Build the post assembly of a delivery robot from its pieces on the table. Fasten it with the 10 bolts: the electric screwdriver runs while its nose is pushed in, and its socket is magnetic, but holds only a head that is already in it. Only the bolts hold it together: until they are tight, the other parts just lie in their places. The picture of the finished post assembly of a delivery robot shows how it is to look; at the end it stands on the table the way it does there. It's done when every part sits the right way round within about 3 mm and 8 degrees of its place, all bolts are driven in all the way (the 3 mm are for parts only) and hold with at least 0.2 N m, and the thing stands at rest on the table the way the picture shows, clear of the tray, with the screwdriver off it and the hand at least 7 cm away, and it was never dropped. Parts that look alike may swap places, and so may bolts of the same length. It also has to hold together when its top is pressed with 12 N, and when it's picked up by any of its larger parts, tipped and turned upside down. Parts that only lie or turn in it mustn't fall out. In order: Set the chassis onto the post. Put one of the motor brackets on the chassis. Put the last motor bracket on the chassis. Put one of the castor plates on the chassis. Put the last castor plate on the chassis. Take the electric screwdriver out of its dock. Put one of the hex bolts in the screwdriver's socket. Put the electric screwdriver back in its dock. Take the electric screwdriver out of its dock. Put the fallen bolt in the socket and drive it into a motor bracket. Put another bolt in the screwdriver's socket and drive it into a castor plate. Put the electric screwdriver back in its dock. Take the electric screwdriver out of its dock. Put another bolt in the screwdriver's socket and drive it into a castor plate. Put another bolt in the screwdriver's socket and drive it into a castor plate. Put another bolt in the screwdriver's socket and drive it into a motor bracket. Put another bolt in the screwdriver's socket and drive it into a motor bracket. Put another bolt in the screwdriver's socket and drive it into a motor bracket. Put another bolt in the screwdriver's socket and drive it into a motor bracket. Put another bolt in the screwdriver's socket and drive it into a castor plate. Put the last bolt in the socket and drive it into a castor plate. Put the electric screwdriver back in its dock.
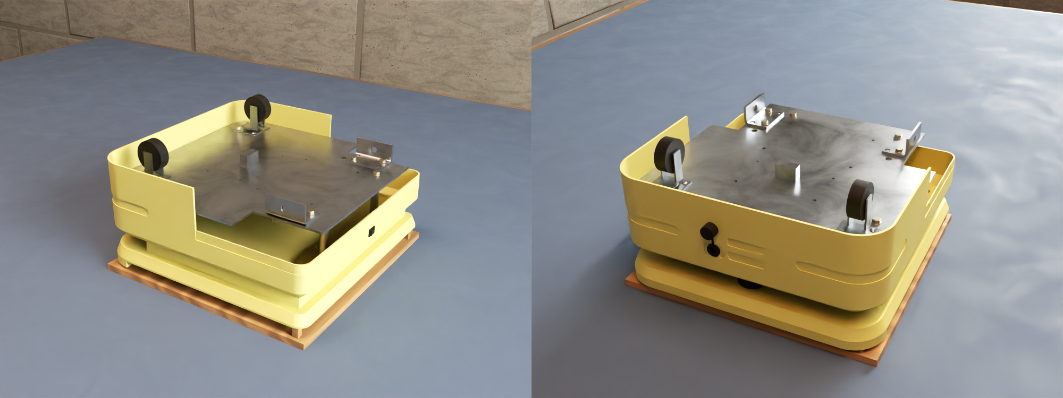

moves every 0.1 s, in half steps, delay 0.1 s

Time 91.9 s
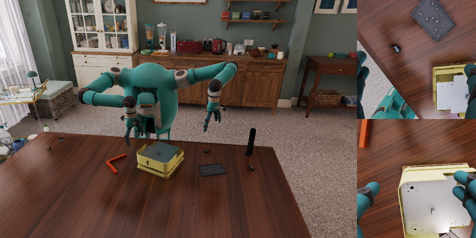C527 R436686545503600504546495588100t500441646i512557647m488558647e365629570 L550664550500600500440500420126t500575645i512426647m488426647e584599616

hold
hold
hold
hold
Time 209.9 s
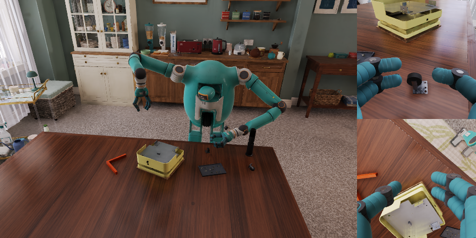C527 R442664603499600500583500555040t500471645i512528647m488528647e424599676 L556713576407526474475505597036t500528630i512474631m488474630e674666615

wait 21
L500496500
L500482500
L500464500
L500440500
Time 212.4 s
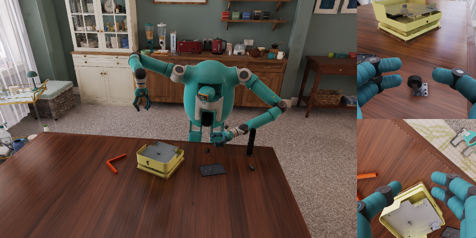C527 R442664603500600500583500555040t500471645i512528647m488528647e424599676 L556710576407526474475505597036t500528630i512474631m488474630e674665616

L500418500
L501408501
L503408500
L501410501
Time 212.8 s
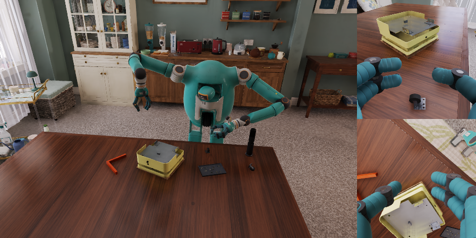C527 R442664603500600500583500555040t500471645i512528647m488528647e424599676 L557692576407527474475505597036t500528630i512474631m488474630e679659616

L500418503
L500436500
L501460499
L500480500
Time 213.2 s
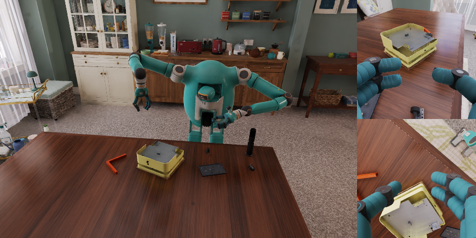C527 R442664603500600500583500555040t500471645i512528647m488528647e424599676 L557677576407527474475505597036t500528630i512474631m488474630e681652615

hold
hold
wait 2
B506503500
B519508500
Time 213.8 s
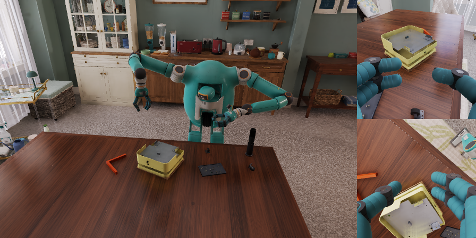C527 R442664603500600500583501555040t500471645i512528647m488528647e424599675 L557675576407526474475506597036t500528630i512474631m488474630e682650614

B534513500
B544518500
B548520500
B546519500
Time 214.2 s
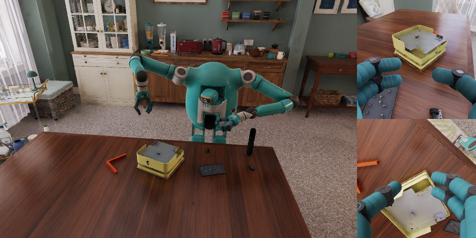C527 R446664587500600500583500555040t500471645i512528647m488528647e428599662 L561675560407526474475505597036t500528630i512474631m488474630e686651601

B538515500
B525510500
B510504500
hold
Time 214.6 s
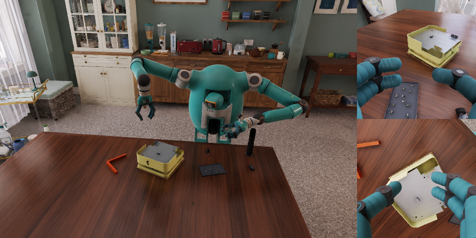C527 R451664571499600500583500555040t500471645i512528647m488528647e433599645 L566675544407526474475505597036t500528630i512474631m488474630e691650584

hold
hold
hold
hold
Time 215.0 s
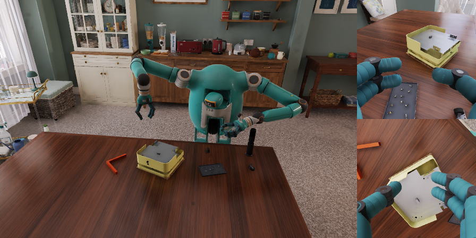C527 R451664573500600500583501555040t500471645i512528647m488528647e433599645 L566675546407526474475505597036t500528630i512474631m488474630e691650584

L500500500
hold
hold
hold
